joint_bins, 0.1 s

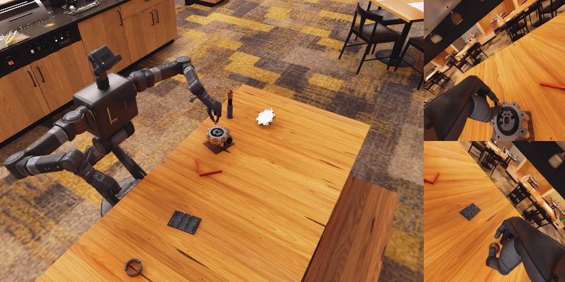R joints 92 86 -70 109 94 -71 4, 429 -404 303, 0 0 -100, 94 34 0, 11, tips 17 29 107, 17 65 108, 6 44 74, -10 40 66, -21 39 60. L joints 80 77 -74 120 53 -66 61, 486 338 226, 15 -5 -99, -97 -18 -14, 0, tips 15 -35 124, 16 -56 126, 6 -45 65, -10 -42 57, -21 -41 52. Torso joints 278. Base. Camera 1280 -867 1383, -42 61 -67, 84 55 -2

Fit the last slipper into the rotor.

128 128 128 128 128 128 128 28 128 128 128 128 128 128 128 128 128 128 128 128 128 128 128 124 125 126 121 125 124 137 0 128 128 128 128 128 128 128 128 128 128 128 128 128 128 128 128 128 128 128
